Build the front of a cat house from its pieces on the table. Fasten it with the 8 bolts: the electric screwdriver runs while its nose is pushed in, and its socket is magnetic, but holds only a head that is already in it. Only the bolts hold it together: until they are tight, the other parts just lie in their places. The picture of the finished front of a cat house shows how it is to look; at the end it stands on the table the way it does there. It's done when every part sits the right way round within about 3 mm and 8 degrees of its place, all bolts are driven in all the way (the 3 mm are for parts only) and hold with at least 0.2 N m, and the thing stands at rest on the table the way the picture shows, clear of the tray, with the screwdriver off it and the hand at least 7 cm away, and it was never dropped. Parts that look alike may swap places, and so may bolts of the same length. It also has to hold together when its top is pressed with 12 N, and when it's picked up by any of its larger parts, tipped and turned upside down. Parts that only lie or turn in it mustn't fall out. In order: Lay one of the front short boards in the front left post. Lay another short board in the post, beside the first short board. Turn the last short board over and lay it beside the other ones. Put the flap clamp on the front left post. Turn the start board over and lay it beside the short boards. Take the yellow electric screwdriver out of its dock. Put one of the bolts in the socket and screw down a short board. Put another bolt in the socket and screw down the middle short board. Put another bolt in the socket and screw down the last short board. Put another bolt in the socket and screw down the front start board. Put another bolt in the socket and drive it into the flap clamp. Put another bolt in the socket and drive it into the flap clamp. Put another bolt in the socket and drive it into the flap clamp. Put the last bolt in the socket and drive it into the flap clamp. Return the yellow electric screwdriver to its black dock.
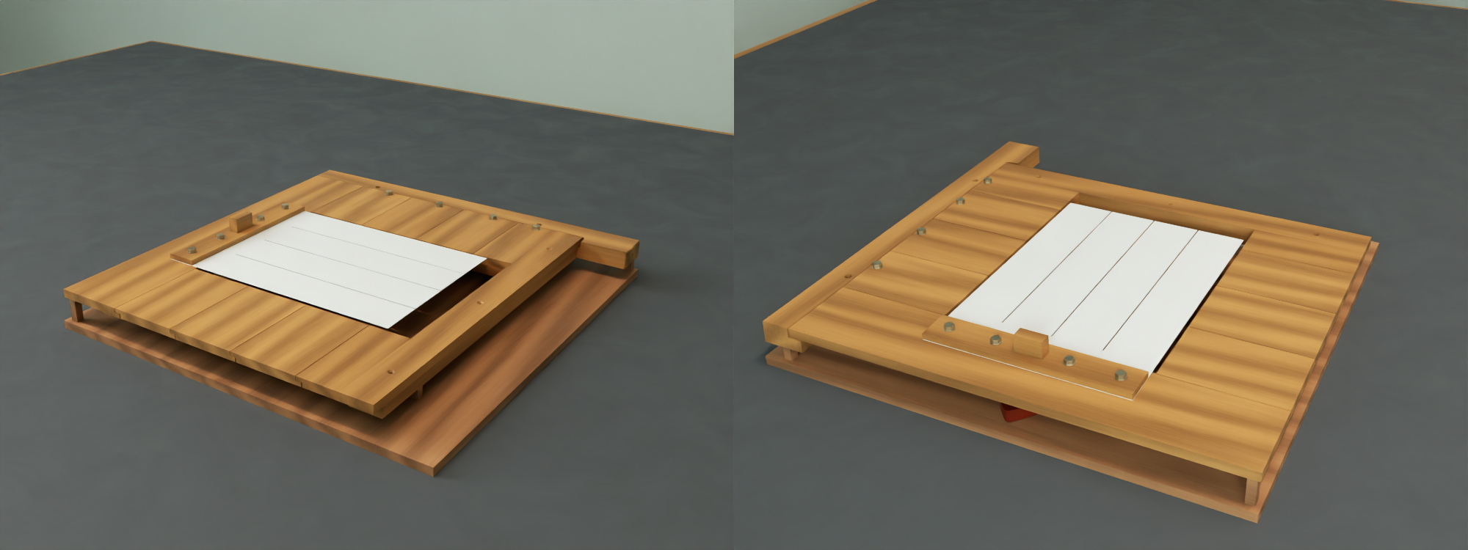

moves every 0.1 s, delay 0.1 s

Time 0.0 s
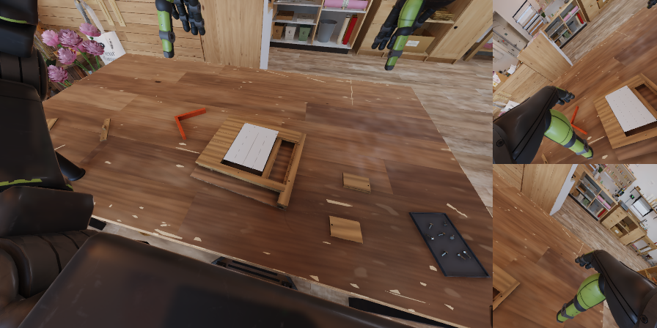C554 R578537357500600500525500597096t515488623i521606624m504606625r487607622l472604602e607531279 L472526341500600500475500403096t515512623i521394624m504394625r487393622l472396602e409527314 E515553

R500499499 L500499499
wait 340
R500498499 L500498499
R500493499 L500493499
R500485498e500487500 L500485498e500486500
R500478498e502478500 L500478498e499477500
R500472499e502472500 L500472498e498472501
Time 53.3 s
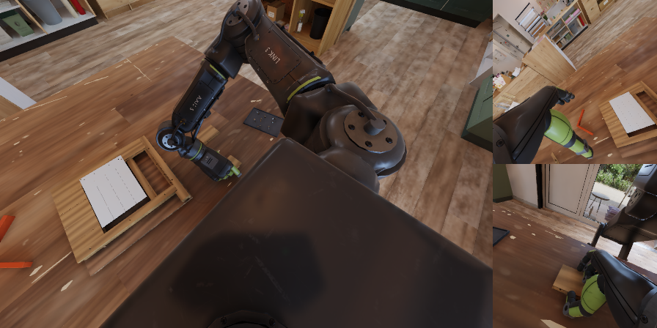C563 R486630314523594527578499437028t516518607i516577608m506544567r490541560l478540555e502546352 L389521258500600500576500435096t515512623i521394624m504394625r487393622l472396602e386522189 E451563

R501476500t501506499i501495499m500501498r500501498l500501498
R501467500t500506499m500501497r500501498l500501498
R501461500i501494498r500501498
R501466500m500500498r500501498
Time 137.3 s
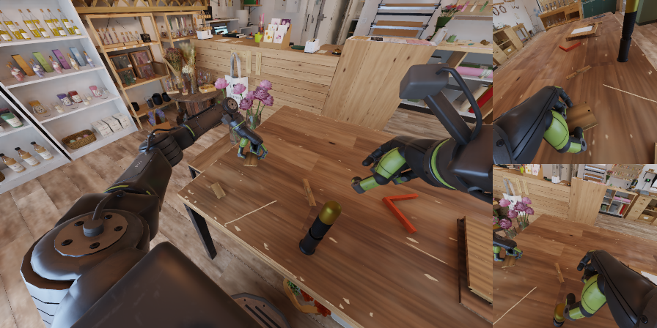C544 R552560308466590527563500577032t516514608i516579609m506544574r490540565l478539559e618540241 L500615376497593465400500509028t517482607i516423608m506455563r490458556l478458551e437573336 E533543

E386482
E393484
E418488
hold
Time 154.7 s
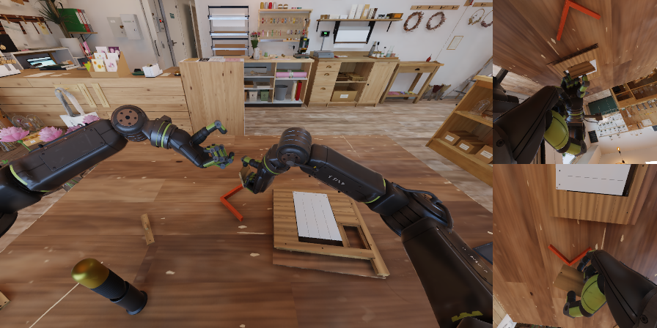C539 R499588350428533560526594479029t516518607i516577608m506545562r490543556l478542551e586576300 L491554340596477513474406522031t516485608i516421609m506456574r490460566l479461559e384558284 E500538

B517465500
B513473500
R497498498 B508482500
B504491500
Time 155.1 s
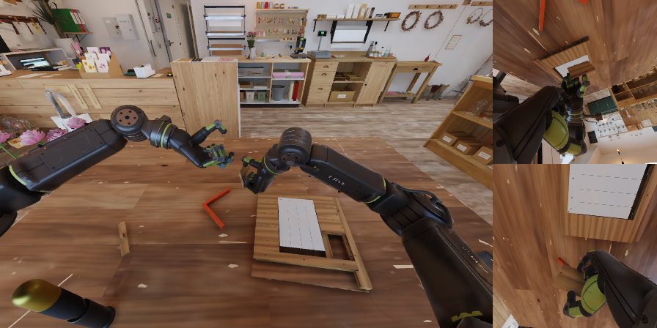C539 R499588350428533560526594479029t516518607i516577608m506545562r490543556l478542551e587576301 L491554340596477513474406522031t516485608i516421609m506456574r490460566l479461559e385558284 E500538

hold
hold
hold
hold
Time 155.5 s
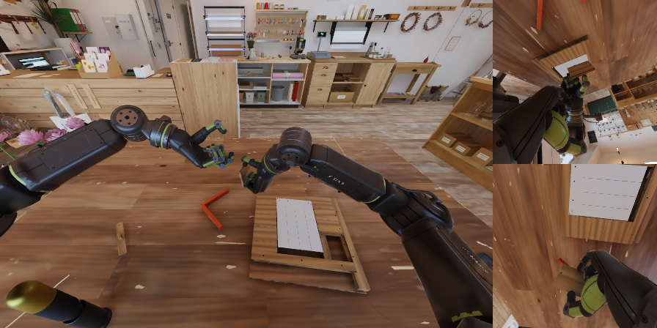C539 R499587350428533560526594479029t516518607i516577608m506545562r490543556l478542551e589576302 L491554340596477513474406522031t516485608i516421609m506456574r490460566l479461559e387558286 E500538

hold
hold
hold
hold
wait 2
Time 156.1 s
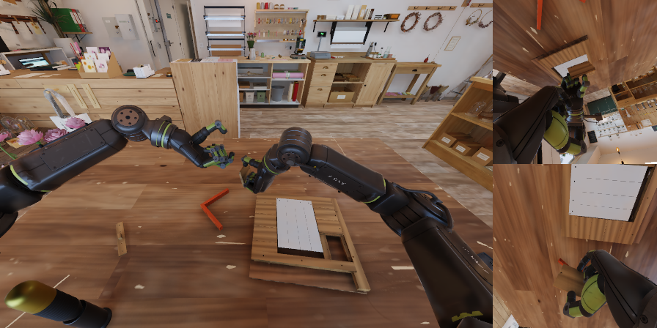C539 R499587350428533561526594479029t516518607i516577608m506545562r490543556l478542551e589576302 L491554340596477513474406522031t516485608i516421609m506456574r490460566l479461559e387558286 E500538

hold
E488503
E462511
E429521
E398531
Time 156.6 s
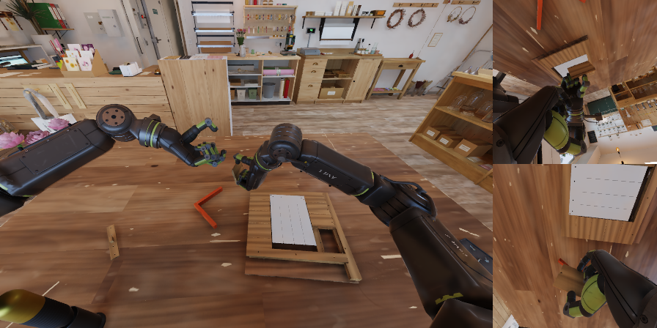C540 R489587350423533554528594481029t516518607i516577608m506545562r490543556l478542551e583575309 L482553339595477521472406520031t516485608i516421609m506456574r490460566l479461559e383557276 E495540

E380536
E377537
E393532
E424523
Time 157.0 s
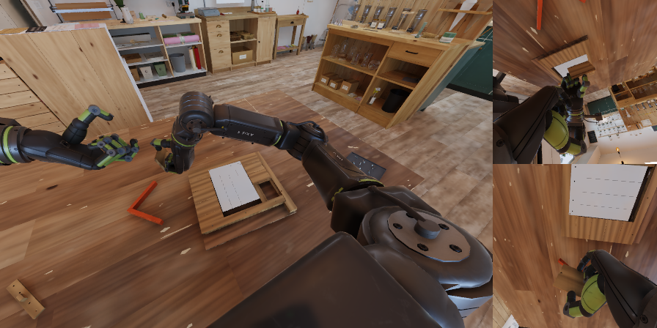C549 R433584332406533511533594496029t516518607i516577608m506545562r490543556l478542551e534572340 L432550319573477564466406504031t516485608i516421609m506456574r490460566l479461559e374554216 E467548

hold
hold
hold
hold
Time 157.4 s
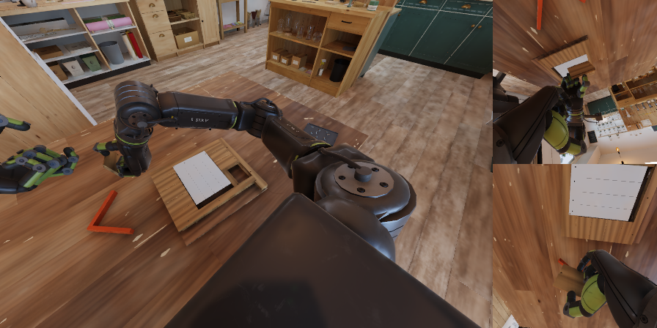C552 R414583317406533493533594503029t516518607i516577608m506545562r490543556l478542551e512571346 L415549305559477577466406497031t516485608i516421609m506456574r490460566l479461559e379553193 E455552

hold
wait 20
R503502499501500499500
R506507499502501497500e502496502
R510513499503503495500e503491503
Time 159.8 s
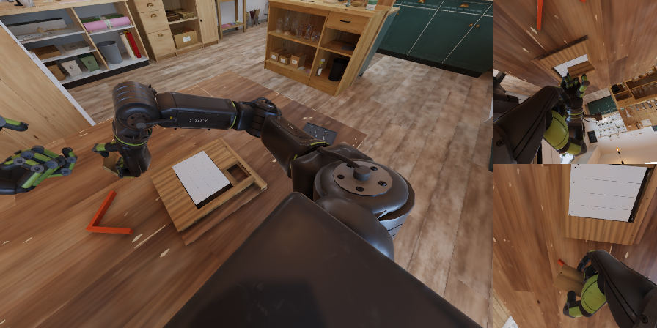C552 R414584317406535493534594504029t516518607i516577608m506545562r490543556l478542551e512571346 L415549305559477577466406497031t516485608i516421609m506456574r490460566l479461559e379553192 E455552

R513517499503504493500e503488504
R518520500504505491500e503485504
R523523503505508488500e501481505
R527524505506511485500e499475504
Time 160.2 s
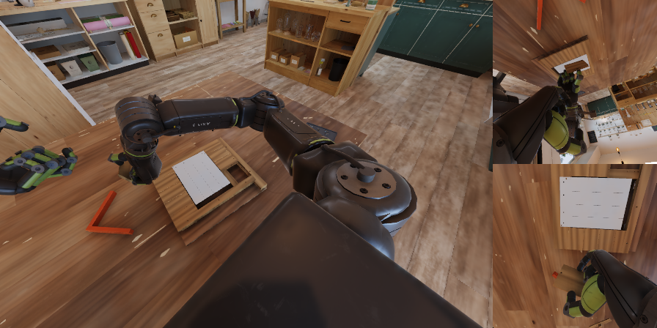C552 R420592317411545501545589506029t516518607i516577608m506545562r490543556l478542551e513566347 L415549305559477577466406497031t516485608i516421609m506456574r490460566l479461559e379553192 E455552

R533525509506514482500e497472502
R539521513506518480500e495467501
R547522517505523475500e493466500
R553516520503527471500e492464498
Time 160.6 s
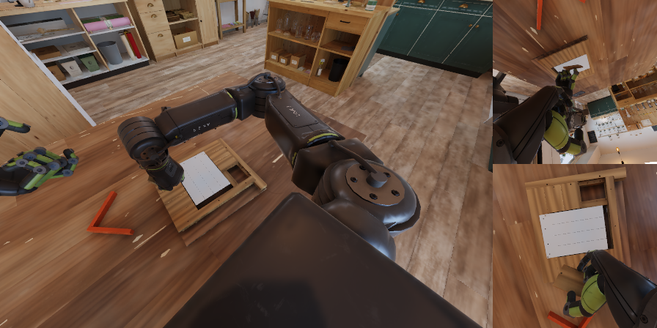C552 R436605323430566525569573500029t516518607i516577608m506545562r490543556l478542551e513555349 L415550305559477577466406497031t516485608i516421609m506456574r490460566l479461559e379553192 E455552

R555509522501530471500e496465497 Le500502501
R555504522498531472500e501471497
R553498520494530474500e507478498 Le500506502
R548490517492528478500e512479500
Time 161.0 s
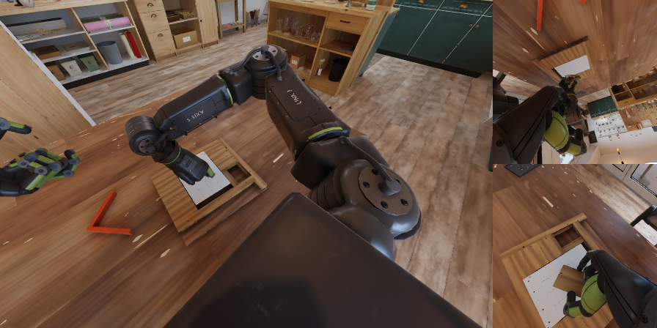C552 R462608333478586546585540466029t516518607i516577608m506545562r490543556l478542551e512540348 L415549305559477577466406498031t516485608i516421609m506456574r490460566l479461559e380554192 E455552

R544489514492526481500e514482501
R540488512491524484500e516486501
R534487509492520488500e517488501
R527488506493516491500e515491501
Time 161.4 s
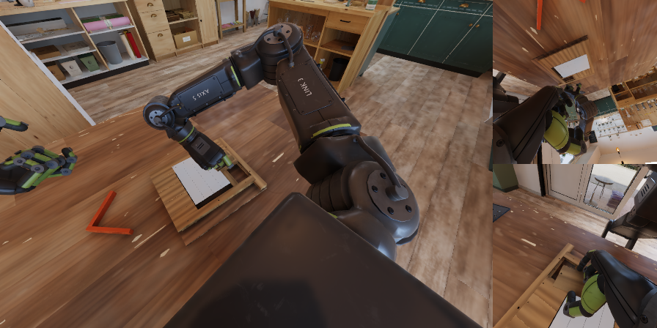C552 R481604339517592535573512433029t516518607i516577608m506545562r490543556l478542551e518532348 L415549305559477577466406497031t516485608i516421609m506456574r490460566l479461559e379553192 E455552

R520490504495512493500
R512493502497508496500e506496500
R506497501
hold
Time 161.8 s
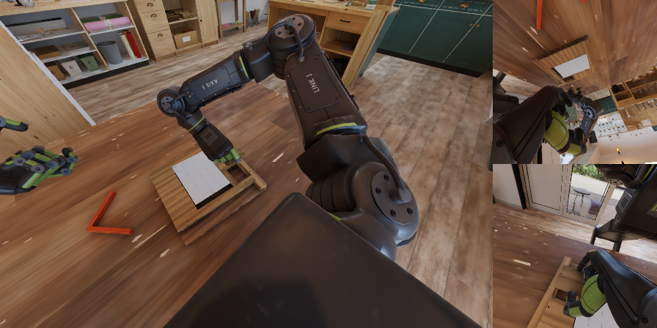C552 R489601340529592525562502422029t516518607i516577608m506545562r490543556l478542551e524530349 L415549305559477577466406497031t516485608i516421609m506456574r490460566l479461559e379553192 E455552

R500499499500500500500
R500499499
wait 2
R501504499
R501510499
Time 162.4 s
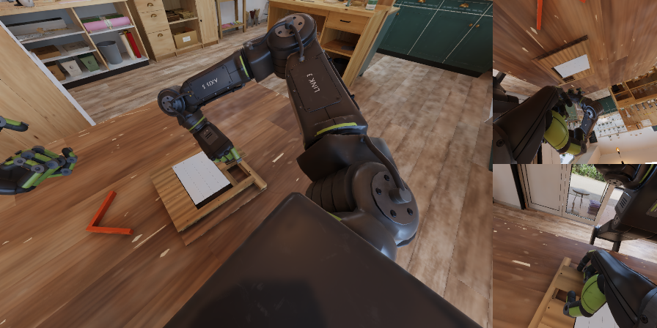C552 R489601340530592525562502421029t516518607i516577608m506545562r490543556l478542551e524529349 L415549305559477577466406497031t516485608i516421609m506456574r490460566l479461559e379553192 E455552

R501520499
R501529499
R501531499
R501528499
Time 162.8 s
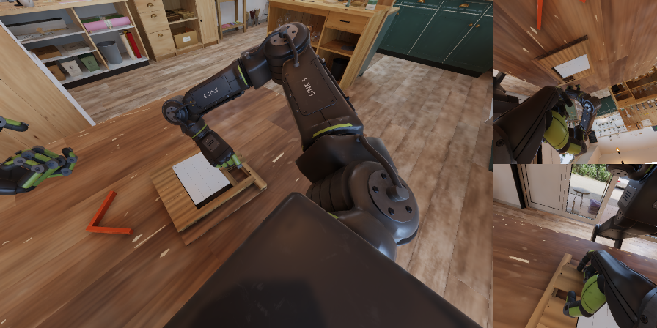C552 R489610340530592525562502422029t516518607i516577608m506545562r490543556l478542551e522534350 L415549305559477577466406497031t516485608i516421609m506456574r490460566l479461559e379553192 E455552

R501520499500500500500
R501512499
R500505499
hold
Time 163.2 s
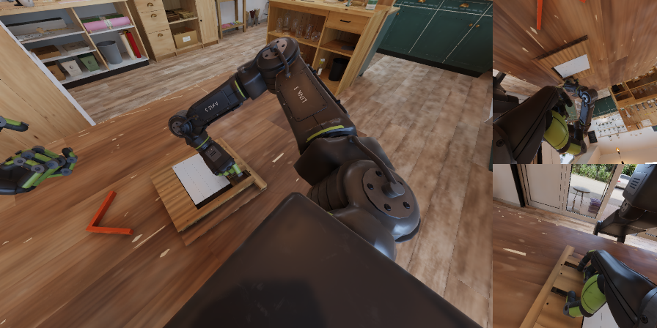C552 R489619340530592525562501421029t516518607i516577608m506545562r490543556l478542551e520539350 L415549305559477577466406497031t516485608i516421609m506456574r490460566l479461559e379553192 E455552

hold
hold
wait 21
R501501500501500499500t500506498
R500505501503500496500
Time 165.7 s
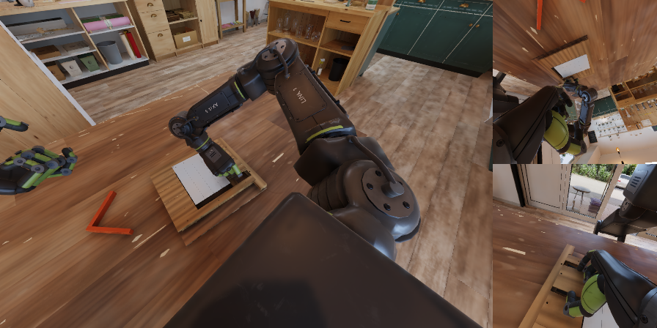C552 R489619340530592525562501421029t516518607i516577608m506545562r490543556l478542551e519539350 L415549305559477577466406497031t516485608i516421609m506456574r490460566l479461559e379553192 E455552

R500508501504499495500
R500508500503499495500
R500506500502500497500
R501503500
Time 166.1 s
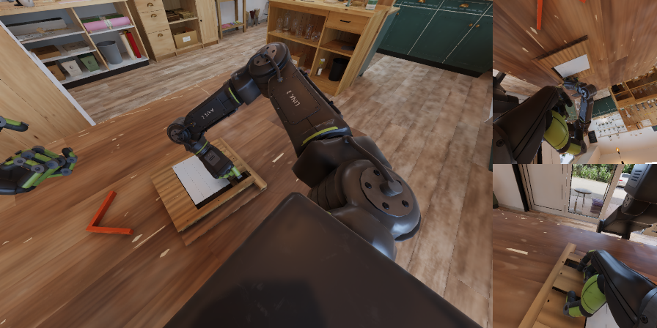C552 R489622340535589529563501422029t517518607i516577608m506545562r490543556l478542551e515541349 L415549305559477577466406497031t516485608i516421609m506456574r490460566l479461559e379553192 E455552

R502501500
R502501500
Rt500503499i500496499
Rt501500500i500499500
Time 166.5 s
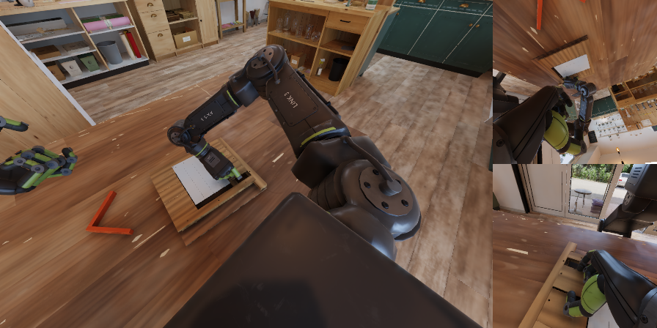C552 R489624340536588530562501422029t517518607i516577608m506545562r490543556l478542551e514542349 L415549305559477577466406497031t516485608i516421609m506456574r490460566l479461559e379553192 E455552

R501499500t500498500i500502501
Rt500497501i500503502
Rt499497502i500502501m500500501
Rt499498501m500499505r500499502l500499501
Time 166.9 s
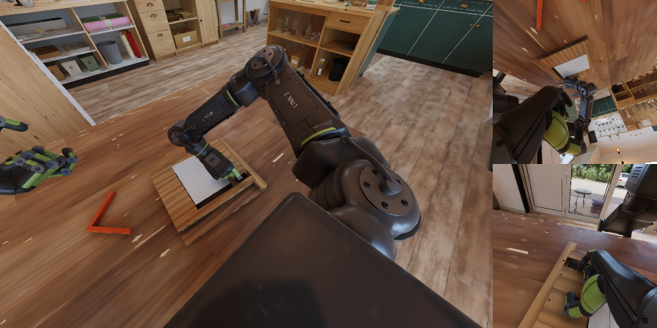C552 R489624341536588530562501422031t517516607i516579609m506545562r490543556l478542551e514542349 L415549305559477577466406497031t516485608i516421609m506456574r490460566l479461559e379553192 E455552

Rm500499506r500498506l501498505
R500500500m500499505
R500500501m500499503r500499504l500499504
R499499501
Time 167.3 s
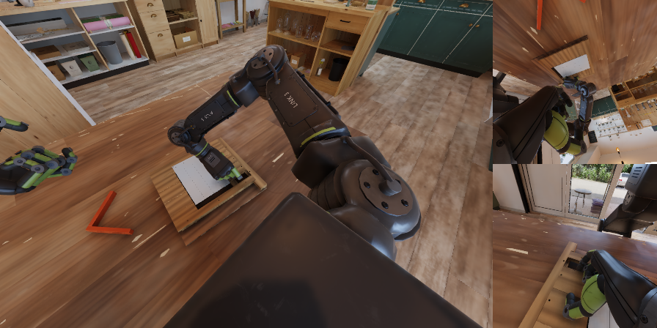C552 R489624341536588530562501422032t516515608i516579609m506544568r490541561l479540555e514542349 L415549305559477577466406497031t516485608i516421609m506456574r490460566l479461559e379553192 E455552

R499499502t499499501m500500501
R499500502
hold
R500500501
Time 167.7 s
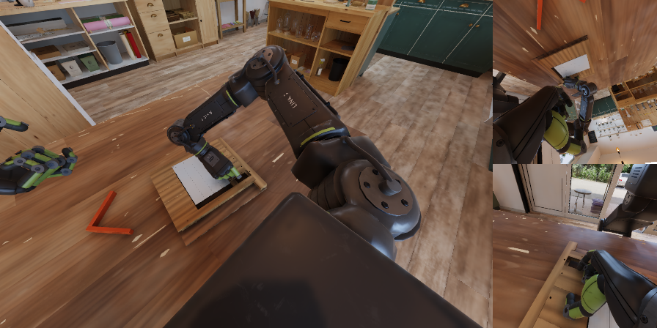C552 R489624342536588530562501422032t516515608i516580609m506543570r490541562l478540557e514542349 L415549305559477577466406497031t516485608i516421609m506456574r490460566l479461559e379553192 E455552

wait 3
Rt499498500i500498500
Ri499498500
Ri499497500
R500498500
R500495500t499499501
R500486500
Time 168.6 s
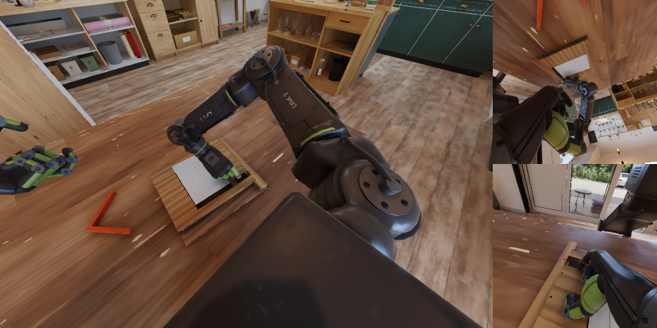C552 R488624342536588530562501422033t516514608i515581610m506544570r490541562l478540557e514542349 L415549305559477577466406497031t516485608i516421609m506456574r490460566l479461559e379553192 E455552

R501478500t500501500i500498499m500500501r500500501
R502477499i500501500m500500502r500500502l500500502
R501482499m500500503r500500503
R501489499i500501500m500500503l501500502
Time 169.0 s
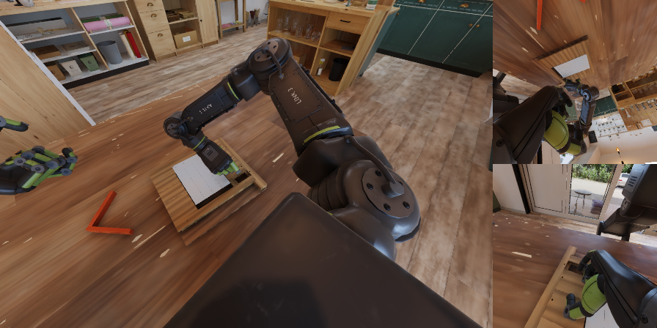C552 R489616342536588530562501422032t515514609i516578609m506543571r490541563l478540557e516538349 L415549305559477577466406497031t516485608i516421609m506456574r490460566l479461559e379553192 E455552

hold
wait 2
Rr500500501
hold
hold
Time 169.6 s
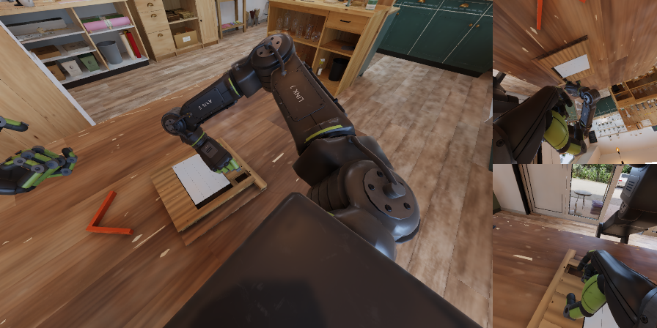C552 R489614342536588530562501422032t515515609i516579609m506543574r490541566l479540559e517537349 L415549305559477577466406497031t516485608i516421609m506456574r490460566l479461559e379553192 E455552

hold
R500499500
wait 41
E507499
E525498
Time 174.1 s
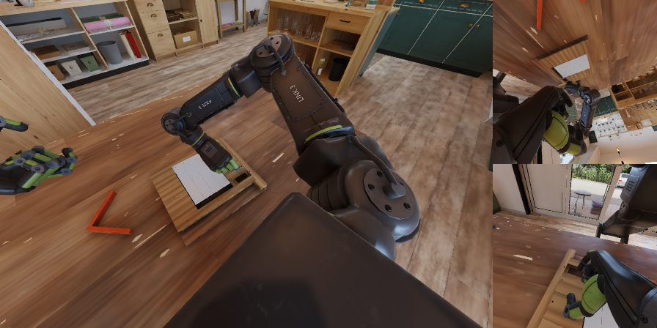C552 R488614342536588530562501422032t515515609i516579609m506543574r490541566l479540559e516537349 L415549305559477577466406497031t516485608i516421609m506456574r490460566l479461559e379553192 E455552

E552496
E582494
E610492
E633491
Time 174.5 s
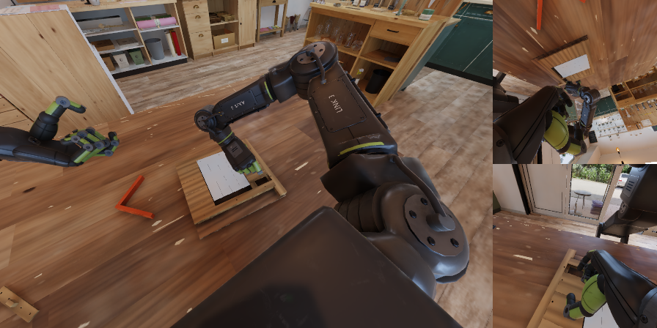C551 R515614341542588521543501410032t515515609i516579609m506543574r490541566l479540559e543537342 L435549322576477561467406505031t516485608i516421609m506456574r490460566l479461559e374553221 E468551

E652489
E663488
E666488
E663489
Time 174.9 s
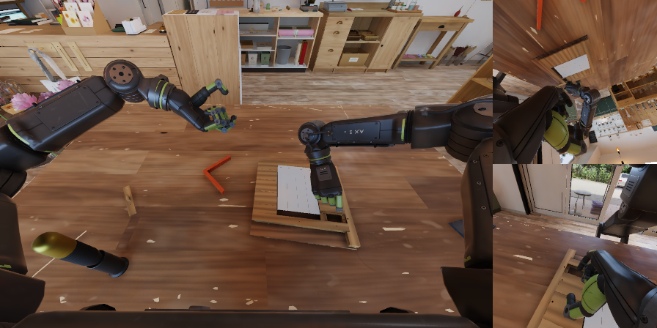C549 R578615310546588491479501402032t515515609i516579609m506543574r490541566l479540559e602538293 L503550343597477503477406524031t516485608i516421609m506456574r490460566l479461559e393554299 E506548

E652489
E634490
E609492
E580494
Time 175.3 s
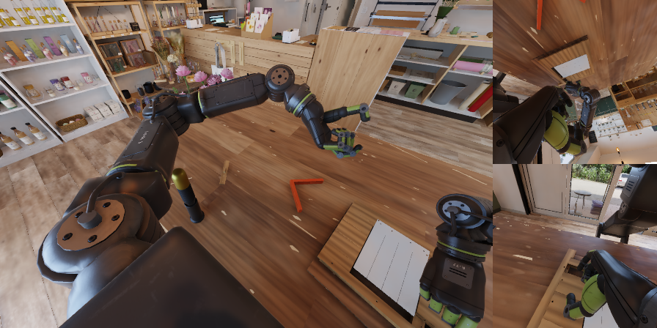C546 R610616246532588465425501434032t515515609i516579609m506543574r490541566l479540559e619539219 L570551318580477444496406534031t516485608i516421609m506456574r490460566l479461559e456555349 E542545

E548497
hold
hold
hold
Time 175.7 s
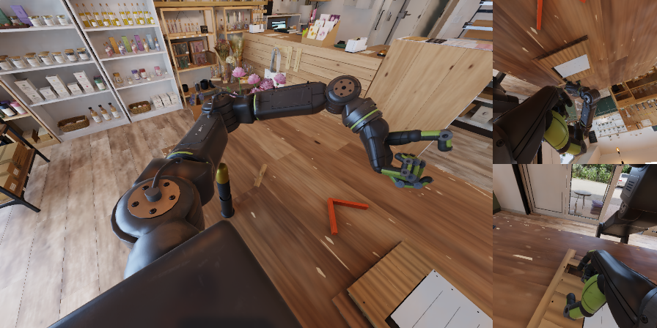C545 R612616222523588459412501452032t515515609i516579609m506543574r490541566l479540559e614540193 L587551301566477428503406534031t516485608i516421609m506456574r490460566l479461559e483556355 E555545

hold
R499499499
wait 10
L498500500501501499500t501495499i501505499
L497502502502502498500
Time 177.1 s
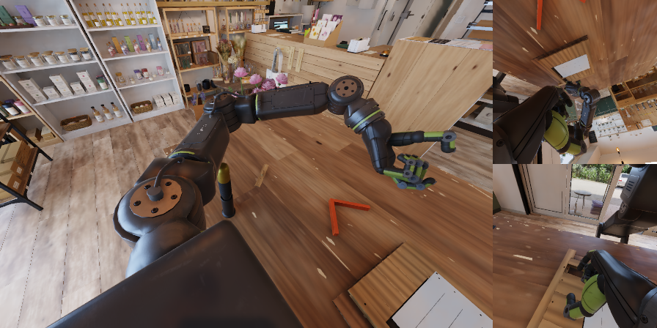C545 R611616221523588459412501452032t515515609i516579609m506543574r490541566l479540559e613540193 L588551300565477428503406533031t516485608i516421609m506456574r490460566l479461559e484556355 E555545

L494505506504504496500t500496499
L490508510506506493500t500496499i500505499
L487511514508508490500i500504500
L485514516509510489500
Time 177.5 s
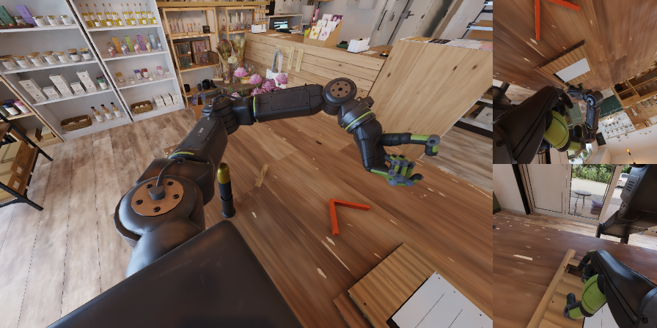C545 R611616221523588459412501452032t515515609i516579609m506543574r490541566l479540559e613540193 L584555303558477422498404527022t516479606i517428607m506456574r490460566l479461559e482557356 E555545

L484515516510511488500t500498500i500501500
L485515516510511488500t500501500
L485514516511511488500t500500499i500503499m500500499r500500499l500499500
L484514516511511488500t500497499i501506498m500500497r500500497l500499498
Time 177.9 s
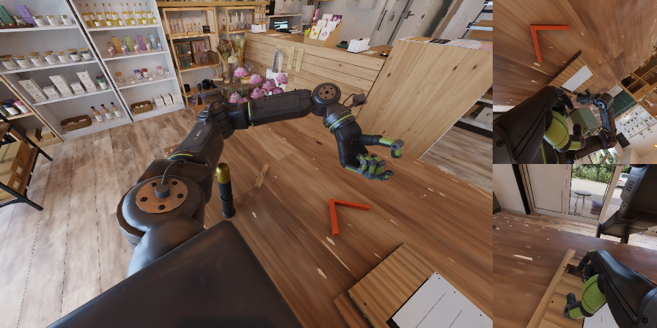C545 R611616221523588459412501452032t515515609i516579609m506543574r490541566l479540559e613540192 L577561310541480411484402514020t516478606i517430608m506456574r490460566l479461559e478562355 E555545

L484514516510510488500t501496499i501506498l501500497
L485515516510510489500t501499501i500498501m500500501r500500501l500500501
L485514516510511489500t500501501i499495502l500500502
L485514515510511488500l500500502
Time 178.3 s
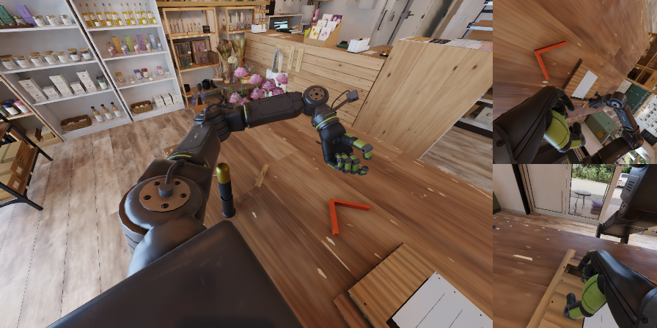C545 R611616221523588459412501452032t515515609i516579609m506543574r490541566l479540559e614540192 L570568317524489403469405503015t517475606i518433607m506457573r490460564l479461558e475564355 E555545

L485514515511511488500r500500501l500500501
L484514515511511488500e494500500
L483513515511511488500
L484513516510510488500
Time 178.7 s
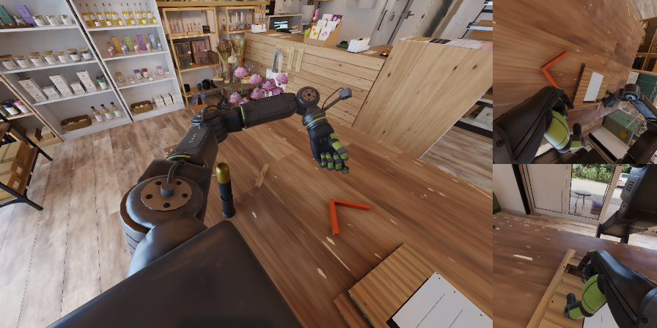C545 R611616221523588459412501452032t515515609i516579609m506543574r490541566l479540559e613539192 L563575324507502400452412495018t517476606i517430608m506456574r490460566l479461560e473565355 E555545

L485513515510510488500
L484514514510511488500
L484513515511511489500
L484513515511510489500
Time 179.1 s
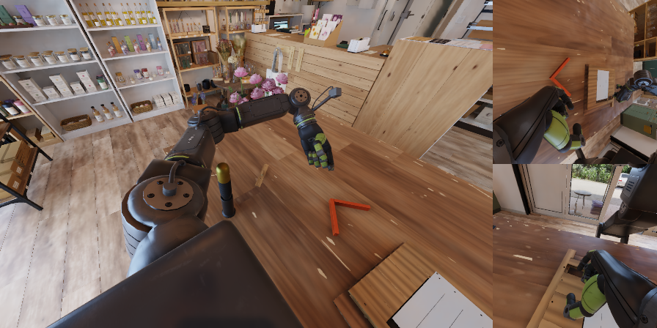C545 R611616221523588459412501452032t515515609i516579609m506543574r490541566l479540559e614539192 L556582331493516402436424492018t517476606i517430608m506456574r490460566l479461560e470566355 E555545

L484513514510511488500
L483514514510511488500
L483513514511511488500
L484513514511510488500
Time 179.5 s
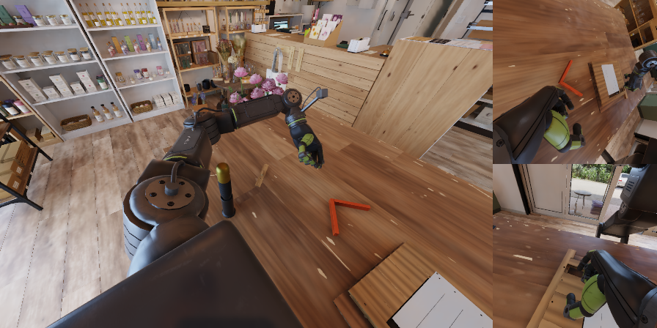C545 R611616221523588459412501452032t515515609i516579609m506543574r490541566l479540559e614539192 L548589338482533408423437492018t517476606i517430608m506456574r490460566l479461560e467567355 E555545

L485513514510510488500
L484513514510511489500
L483513514510511489500
L482513513511511488500
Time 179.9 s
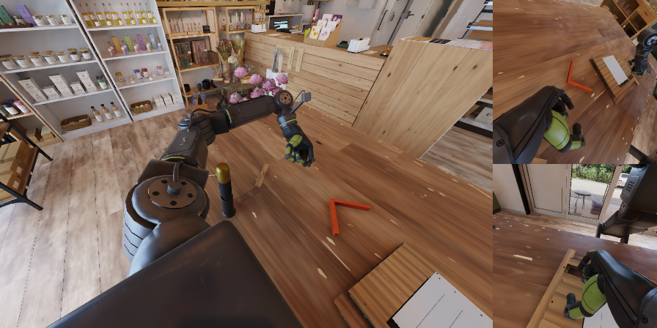C545 R611616221523588459412501452032t515515609i516579609m506543574r490541566l479540559e614539192 L541596345475551417412453497018t517476606i517430608m506456574r490460566l479461560e463568354 E555545

L482513513511511488500
L482513514510511488500e487496498
L482514514510511488500
L483513513510510488500
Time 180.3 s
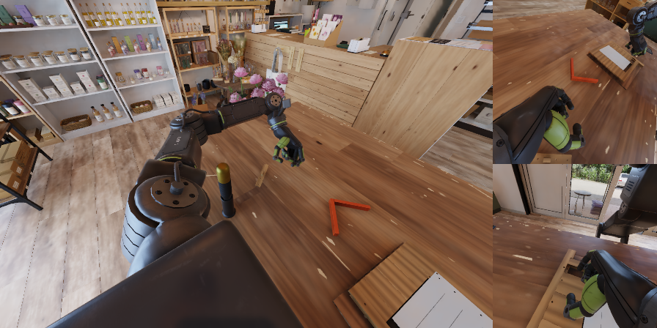C545 R611616221523588459412501452032t515515609i516579609m506543574r490541566l479540559e614540192 L533603352474567430405469506018t517476606i517430608m506456574r490460566l479461560e458568353 E555545

L483513513510510489500
L482513513511511489500
L482514513511511488500
L482514513510511488500
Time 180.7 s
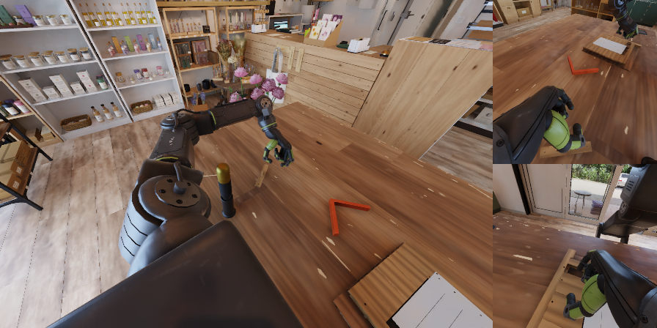C545 R612616221523588459412501452032t515515609i516579609m506543574r490541566l479540559e614540192 L526610359477581446403484518018t517476606i517430608m506456574r490460566l479461560e452567352 E555545

L482514514510510488500
L483515513510510489500
L486516510509509491500
L490516507506506493500
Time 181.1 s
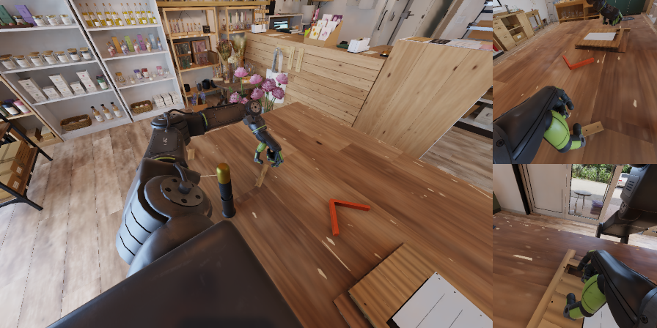C545 R612616221523588459412501452032t515515609i516579609m506543574r490541566l479540559e614540192 L519617366484591461405497531018t517476606i517430608m506456574r490460566l479461560e446566350 E555545

L493515504504503496500
L497511501502502498500
L499506500
hold
